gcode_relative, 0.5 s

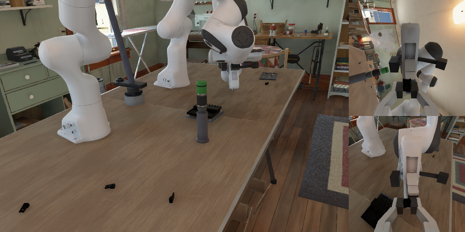R 512 28 1003, -37 82 -44, 91 42 1, 11. L 514 50 986, 38 -82 44, -19 39 90, 12. Camera 875 -1063 1251, -47 79 -39, 87 49 -6

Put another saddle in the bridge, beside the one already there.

T1 G91 G1 X0.0 Y0.0 Z0.0 A0.0 B0.0 C0.0 S7.4
T2 G91 G1 X0.0 Y0.0 Z0.0 A0.0 B0.0 C0.0 S27.5
